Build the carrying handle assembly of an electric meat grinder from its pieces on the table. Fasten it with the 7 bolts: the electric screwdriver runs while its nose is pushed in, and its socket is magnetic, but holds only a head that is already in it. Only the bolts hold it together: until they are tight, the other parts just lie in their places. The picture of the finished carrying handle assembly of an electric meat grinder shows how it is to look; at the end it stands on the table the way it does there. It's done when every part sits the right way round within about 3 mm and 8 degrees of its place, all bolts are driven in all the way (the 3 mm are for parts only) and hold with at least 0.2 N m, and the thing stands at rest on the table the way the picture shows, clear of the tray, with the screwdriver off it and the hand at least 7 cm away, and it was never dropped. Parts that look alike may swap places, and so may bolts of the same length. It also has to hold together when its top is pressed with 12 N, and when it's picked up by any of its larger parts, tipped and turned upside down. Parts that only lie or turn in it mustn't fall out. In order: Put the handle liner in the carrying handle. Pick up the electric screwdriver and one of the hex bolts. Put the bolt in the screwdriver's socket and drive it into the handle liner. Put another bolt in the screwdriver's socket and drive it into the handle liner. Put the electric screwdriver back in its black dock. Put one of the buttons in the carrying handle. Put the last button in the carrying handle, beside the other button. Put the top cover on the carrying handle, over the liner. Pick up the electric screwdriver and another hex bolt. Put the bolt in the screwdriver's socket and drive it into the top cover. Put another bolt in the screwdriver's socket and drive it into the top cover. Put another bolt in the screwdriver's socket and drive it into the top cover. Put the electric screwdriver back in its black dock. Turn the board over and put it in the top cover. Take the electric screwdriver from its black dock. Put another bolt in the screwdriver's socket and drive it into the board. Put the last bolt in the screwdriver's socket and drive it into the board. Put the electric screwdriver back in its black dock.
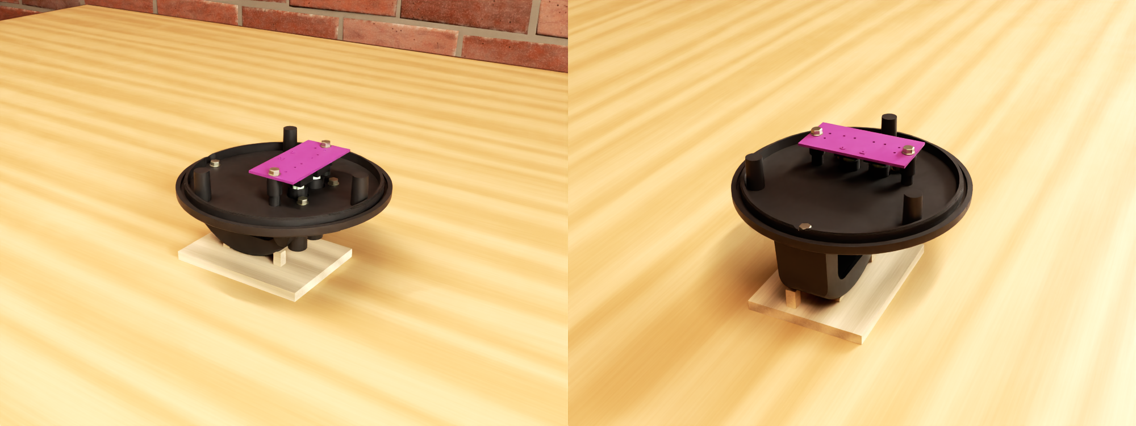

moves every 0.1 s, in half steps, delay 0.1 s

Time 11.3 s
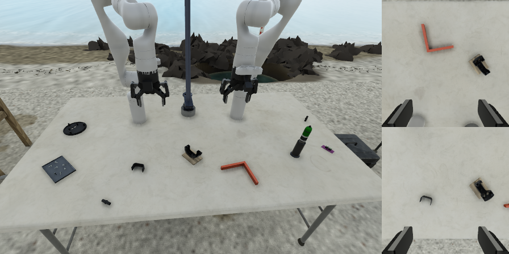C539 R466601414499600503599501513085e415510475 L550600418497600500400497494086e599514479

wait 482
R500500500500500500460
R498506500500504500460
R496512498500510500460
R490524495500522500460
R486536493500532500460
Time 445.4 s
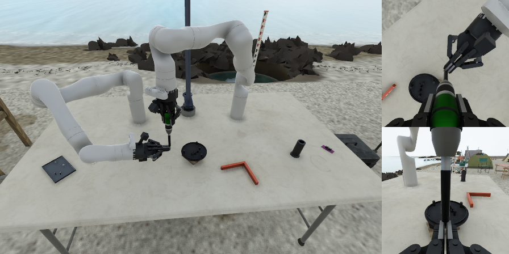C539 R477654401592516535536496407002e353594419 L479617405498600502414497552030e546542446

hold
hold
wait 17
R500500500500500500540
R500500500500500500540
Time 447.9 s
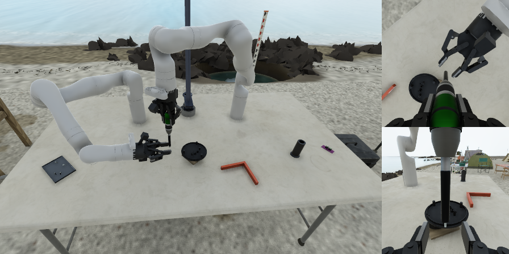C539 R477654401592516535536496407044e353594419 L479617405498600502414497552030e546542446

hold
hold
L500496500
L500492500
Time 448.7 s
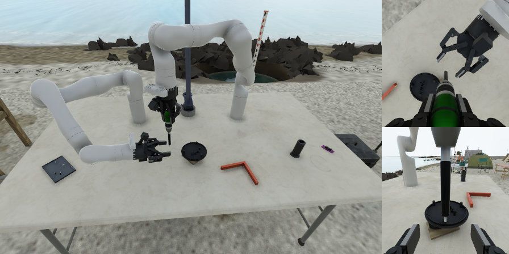C539 R477654401592516535536496407070e353594419 L480613405498600502414497552030e546541447

L498484500
hold
hold
hold
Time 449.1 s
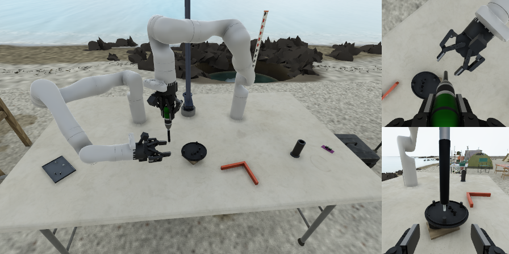C539 R477654401592516535536496407070e353594419 L479610405498600502415497552030e545541447

hold
hold
hold
hold
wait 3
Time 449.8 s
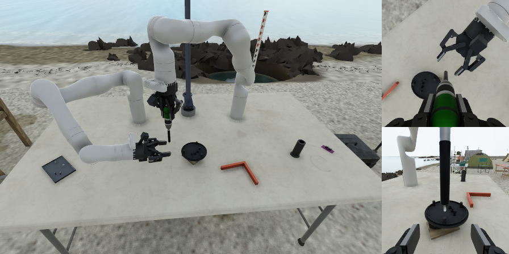C539 R477654401592516535536496407070e353594419 L479610405498600502414497552030e545541447

hold
hold
hold
hold
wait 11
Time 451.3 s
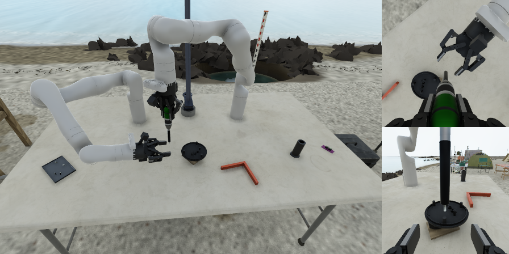C539 R477654401592516535536496407070e353594419 L479610405498600502414497552030e545541447

hold
hold
hold
hold
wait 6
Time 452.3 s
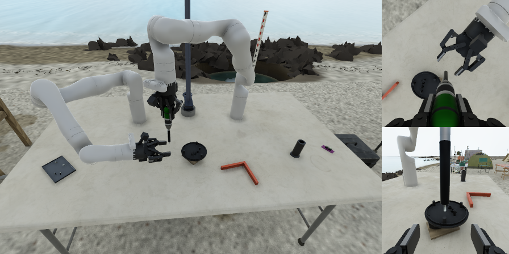C539 R477654401592516535536496407070e353594419 L479610405498600502414497552030e545541447

hold
hold
hold
hold
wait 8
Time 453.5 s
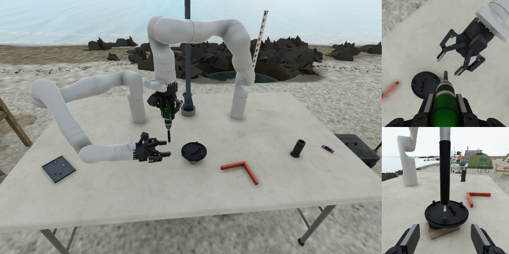C539 R477654401592516535536496407070e353594419 L479610405498600502414497552030e545541447

hold
R500500500500500500460 L502498500
R504500504500500502460 L506500500
R511500509498500504460 L514502503
R527502520498500506460 L528508506
R540504531495500512471 L541512511
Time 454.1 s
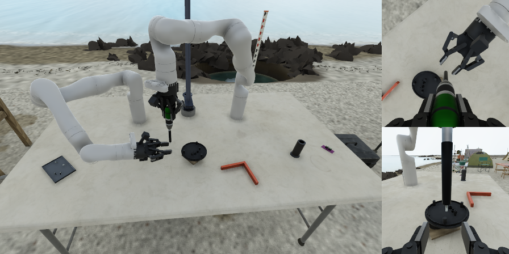C539 R478654402592518535536496407036e354593419 L481611405498600502414497552030e546540447

R554506541495500516500e537448486 L557518514
R565508546493500520500 L567522516
R563516548493500520500 L575526517500500498500
R556518540493500516500 L579526517
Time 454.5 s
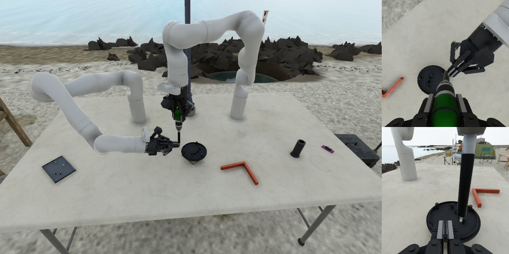C539 R489655410589529534537497407005e361584416 L492615408498600502414497552030e559533450

R540524529495500512500 L577530517
R531528518 L571532514
R517530509500502504500 L557534514
R510526505 L544532509
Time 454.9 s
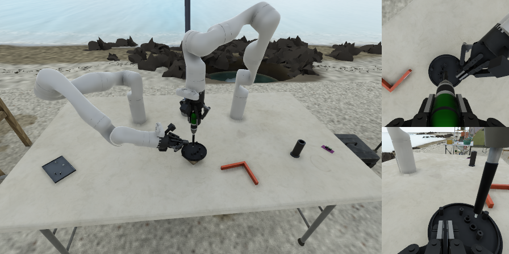C539 R500661417586538534537497407005e370583411 L510623412499600502415498552030e575526455

R506516502 L530530508
R502512502 L518526505
R500506502 L506518502
L502512498
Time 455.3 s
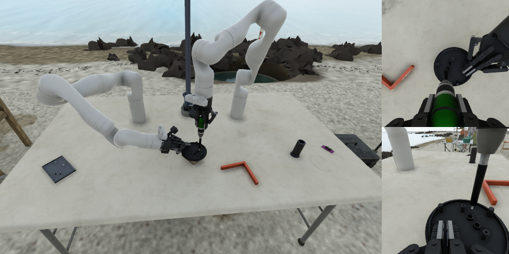C539 R501664418586538533537497407005e371585410 L515629414499600502415498552030e577525456

R500500500 L500506500
hold
hold
hold
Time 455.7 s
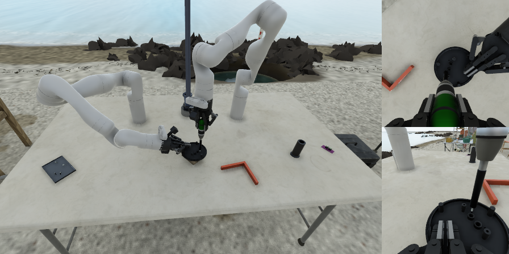C539 R501665418586538533537497407005e370585410 L516631414499600502415498552030e577526455

hold
hold
hold
hold
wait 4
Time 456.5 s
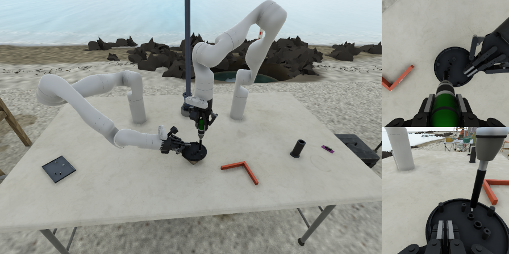C539 R501665418586538533537497407005e370585410 L516631414499600502415498552030e577526455

hold
hold
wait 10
R500502500
R500504500
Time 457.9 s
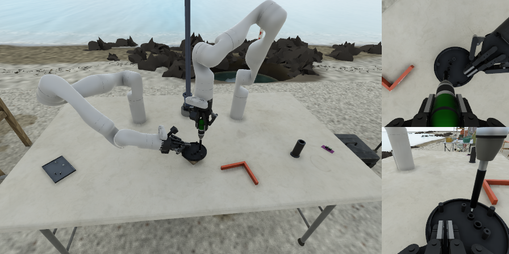C539 R501665418586538533537497407005e370585410 L516631414499600502415498552030e577526455

R500508500
R500510500
R500510500
R500512500500500500497
